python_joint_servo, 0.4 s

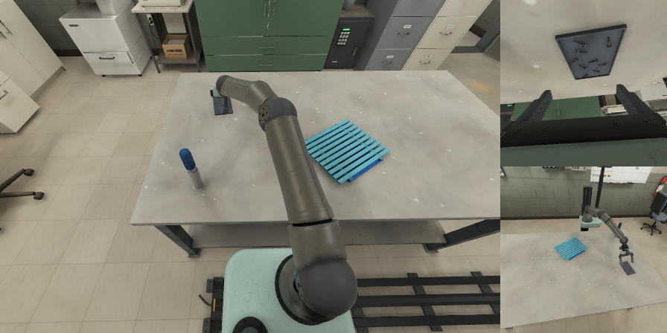R joints -8 68 28 49 -63 28 -130, 867 256 76, 72 11 -69, -11 99 4, 110. Torso joints 432. Base. Camera 5 149 673, 57 -1 -82, -2 -100 0
arm.servo_j([-0.147, 1.190, 0.482, 0.851, -1.099, 0.492, -2.264])
arm.gripper.move(0.110)
torso.move(0.432)
base.move(0.000, 0.000, 0.000)

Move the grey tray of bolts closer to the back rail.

arm.servo_j([-0.211, 1.276, 0.432, 0.747, -1.147, 0.445, -2.243])
